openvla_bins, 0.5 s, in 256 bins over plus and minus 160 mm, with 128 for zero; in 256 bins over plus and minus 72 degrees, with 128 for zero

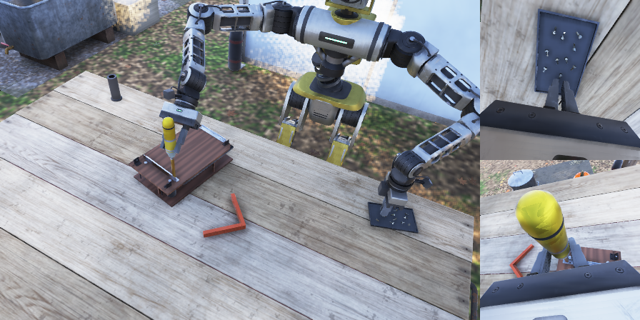R -202 -38 1033, -31 95 -7, -93 -29 22, 34. L 464 161 1140, -5 72 69, -21 67 -71, 7. Base. Camera 921, 6 -71 -70

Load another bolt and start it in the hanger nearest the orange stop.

128 129 130 128 128 128 55 128 128 128 128 128 128 20 128 128 128
